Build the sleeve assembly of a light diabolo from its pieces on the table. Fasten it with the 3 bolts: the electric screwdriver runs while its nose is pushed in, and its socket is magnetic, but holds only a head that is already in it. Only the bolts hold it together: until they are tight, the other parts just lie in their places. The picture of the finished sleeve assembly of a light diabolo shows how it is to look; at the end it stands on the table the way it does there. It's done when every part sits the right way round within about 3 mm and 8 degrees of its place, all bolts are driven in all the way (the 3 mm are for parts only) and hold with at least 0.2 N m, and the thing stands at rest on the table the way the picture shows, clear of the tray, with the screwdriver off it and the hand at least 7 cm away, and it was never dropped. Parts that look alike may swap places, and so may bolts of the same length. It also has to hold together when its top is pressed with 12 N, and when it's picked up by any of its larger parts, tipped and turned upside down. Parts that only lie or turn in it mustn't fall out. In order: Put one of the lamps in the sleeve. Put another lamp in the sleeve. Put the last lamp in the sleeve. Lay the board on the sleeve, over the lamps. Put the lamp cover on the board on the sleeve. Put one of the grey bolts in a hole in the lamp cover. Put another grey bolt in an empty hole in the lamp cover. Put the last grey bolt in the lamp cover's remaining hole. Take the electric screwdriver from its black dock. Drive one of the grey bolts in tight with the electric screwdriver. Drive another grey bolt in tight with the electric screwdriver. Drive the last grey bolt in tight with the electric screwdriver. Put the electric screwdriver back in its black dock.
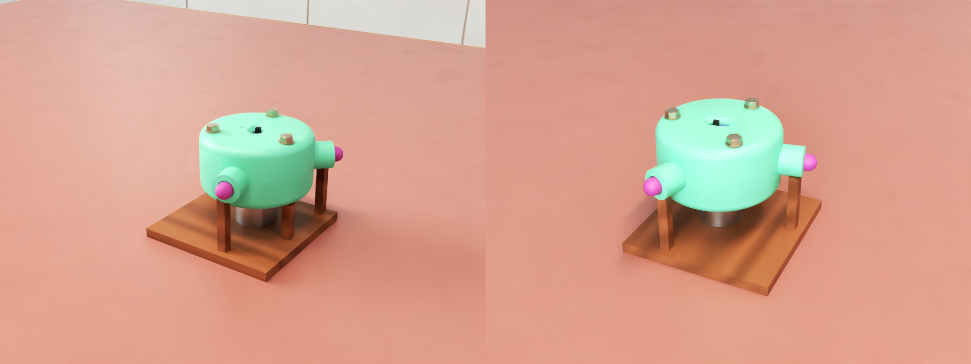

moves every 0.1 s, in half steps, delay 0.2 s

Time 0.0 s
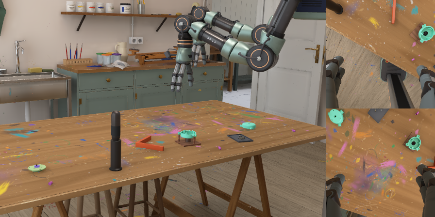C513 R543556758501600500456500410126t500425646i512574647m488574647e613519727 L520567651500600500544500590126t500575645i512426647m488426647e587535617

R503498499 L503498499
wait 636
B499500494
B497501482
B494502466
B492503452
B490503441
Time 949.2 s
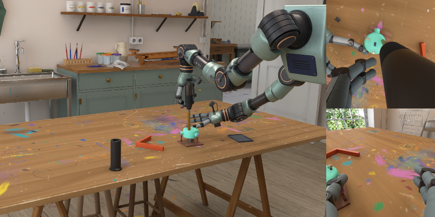C513 R536627737405529508507494600120t500431645i512568647m488568647e638559692 L525598710499600501430500429015t500516645i512485647m488485647e564558641

hold
hold
Rt500498500
hold
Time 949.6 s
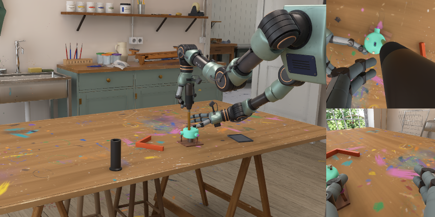C513 R536627737405529508507494600120t500431645i512568647m488568647e638559692 L525598710499600501430500429015t500516645i512485647m488485647e564558641

hold
hold
hold
hold
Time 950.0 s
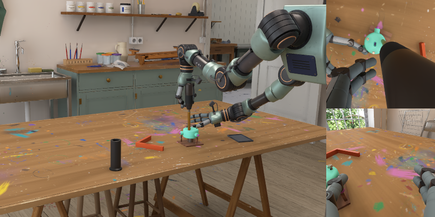C513 R536627737405529508507494600120t500431646i512568647m488568647e638559692 L525598710499600501430500429015t500516645i512485647m488485647e564558641

Rt500498499
hold
hold
hold
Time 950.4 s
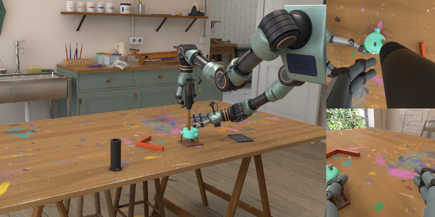C513 R536627737405529508506494600120t500431646i512568647m488568647e638559692 L525598710499600501430500429015t500516645i512485647m488485647e564558641

hold
hold
hold
hold
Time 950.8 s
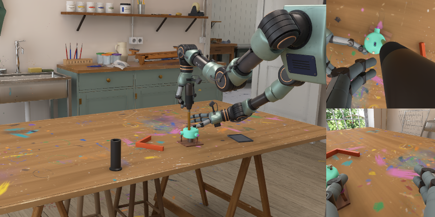C513 R536627737405529508507494600120t500431645i512568647m488568647e638559692 L525598710499600501430500429015t500516645i512485647m488485647e564558641

hold
hold
hold
hold
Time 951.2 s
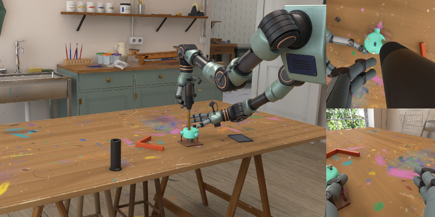C513 R536627737405529508507494600120t500431645i512568647m488568647e638559692 L525598710499600501430500429015t500516645i512485647m488485647e564558641

hold
hold
hold
hold
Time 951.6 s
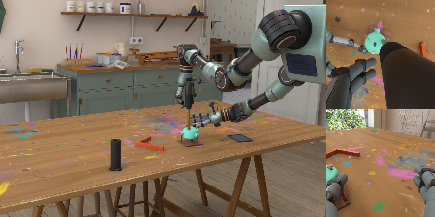C513 R536627737405529508507494600120t500431645i512568647m488568647e638559692 L525598710499600501430500429015t500516645i512485647m488485647e564558641

hold
hold
hold
hold
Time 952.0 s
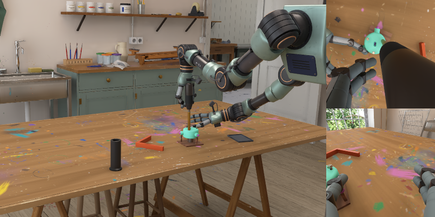C513 R536627737405529508507494600120t500431645i512568647m488568647e638559692 L525598710499600501430500429015t500516645i512485647m488485647e564558641

hold
hold
hold
hold
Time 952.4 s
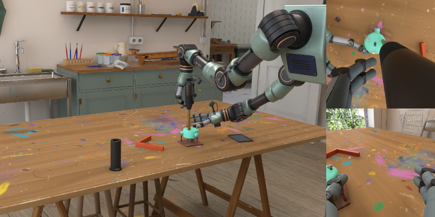C513 R536627737405529508507494600120t500431645i512568647m488568647e638559692 L525598710499600501430500429015t500516645i512485647m488485647e564558641

hold
hold
hold
hold
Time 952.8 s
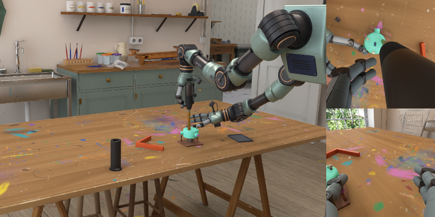C513 R536627737405529508507494600120t500431645i512568647m488568647e638559692 L525598710499600501430500429015t500516645i512485647m488485647e564558641

hold
hold
hold
Rt500499500
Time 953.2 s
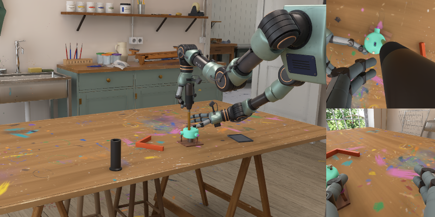C513 R536627737405529508507494600120t500431645i512568647m488568647e638559692 L525598710499600501430500429015t500516645i512485647m488485647e564558641

hold
hold
hold
hold
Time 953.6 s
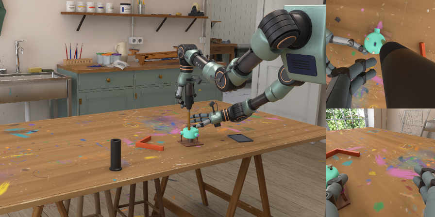C513 R536627737405529508506494600120t500431646i512568647m488568647e638559692 L525598710499600501430500429015t500516645i512485647m488485647e564558641

Rt500498499
hold
hold
hold
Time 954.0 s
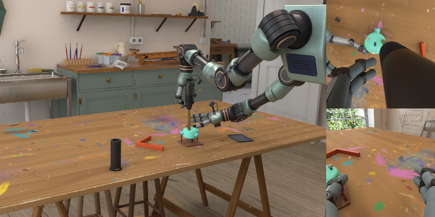C513 R536627737405529508506494600120t500431646i512568647m488568647e638559692 L525598710499600501430500429015t500516645i512485647m488485647e564558641

hold
hold
hold
hold
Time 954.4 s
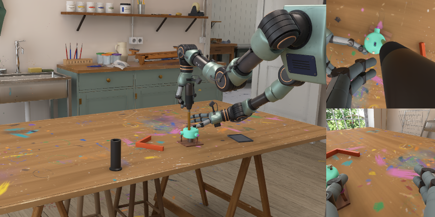C513 R536627737405529508507494600120t500431645i512568647m488568647e638559692 L525598710499600501430500429015t500516645i512485647m488485647e564558641

hold
hold
hold
hold
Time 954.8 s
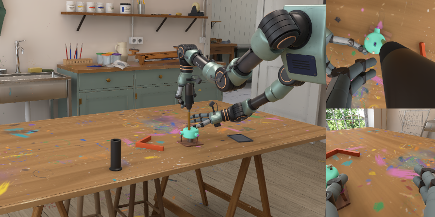C513 R536627737405529508507494600120t500431645i512568647m488568647e638559692 L525598710499600501430500429015t500516645i512485647m488485647e564558641

Rt500498500
hold
hold
hold
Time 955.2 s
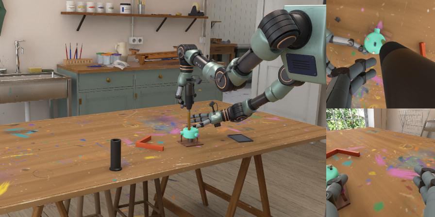C513 R536627737405529508507494600120t500431646i512568647m488568647e638559692 L525598710499600501430500429015t500516645i512485647m488485647e564558641

hold
hold
hold
hold
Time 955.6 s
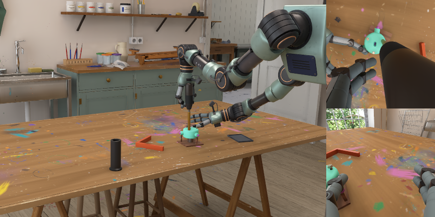C513 R536627737405529508506494600120t500431646i512568647m488568647e638559692 L525598710499600501430501429015t500516645i512485647m488485647e564558641

Rt500498499
hold
R507504494504498499500e513524483
R505500493
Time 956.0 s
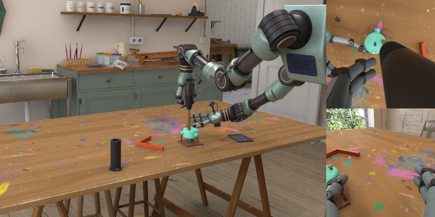C513 R536627737405529508506494600120t500431646i512568647m488568647e638559692 L525598710499600501430500429015t500516645i512485647m488485647e564558641

R507496494
R508492495
R510488497t500499499
R509484499
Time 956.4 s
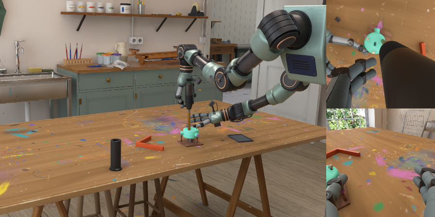C513 R536627737405529507506493600120t500431645i512568647m488568647e640564689 L525598710499600501430501429015t500516645i512485647m488485647e564558641

R508482501
R506480500t500500501
R504476501t500501501
R502476501
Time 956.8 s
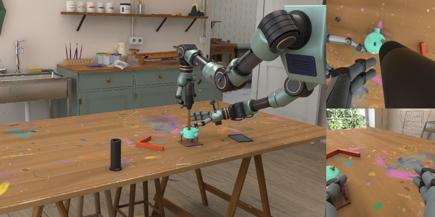C513 R537624738405529508506492600121t500430645i512568647m488568647e644570685 L525598710499600501430501429015t500516645i512485647m488485647e564558641

R502476501
R503480499
R503484499
R503488499
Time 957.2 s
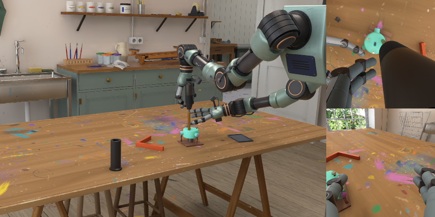C513 R537621738405529508506492600121t500430645i512568647m488568647e645572682 L525598710499600501430501429015t500516645i512485647m488485647e564558641

R503492497
hold
hold
hold
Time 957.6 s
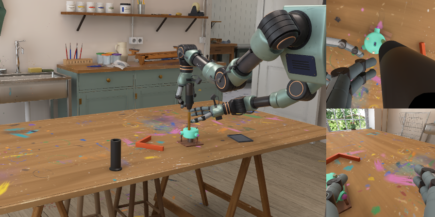C513 R537619739405529508506492600121t500430645i512568647m488568647e646573681 L525598710499600501430501429015t500516645i512485647m488485647e564558641

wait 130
L503496499
L503494499
L503492499
L501490498
L501488498
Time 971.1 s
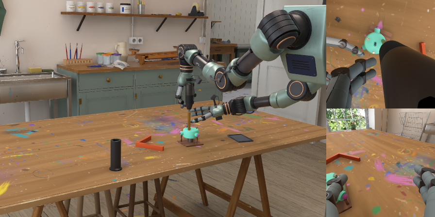C513 R537619738405529508506492600121t500430645i512568647m488568647e646573681 L525598710499600501430501429015t500516645i512485647m488485647e564558641

L501484496t500501500i500499500m500499500
L503484497t500503500i500497500m500497500
L503484497t500501500i500499500m500499500
L501486498t500509500i500492500m500491500
